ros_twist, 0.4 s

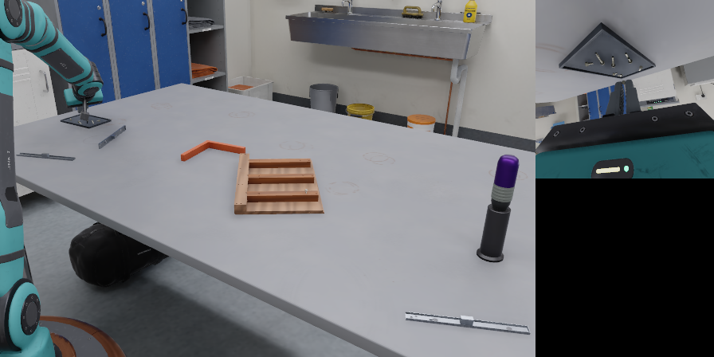R 447 772 50, 5 78 -62, -100 5 -2, 6. Base. Camera 89 -969 526, 49 77 -41, 84 -54 -1

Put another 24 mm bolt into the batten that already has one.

twist: {linear: {x: 0.044, y: -0.206, z: 0.011}, angular: {x: -0.36, y: -0.07, z: 0.04}}
gripper: {position: 0.000}
cmd_vel: {linear: {x: 0.000, y: 0.000}, angular: {z: 0.000}}
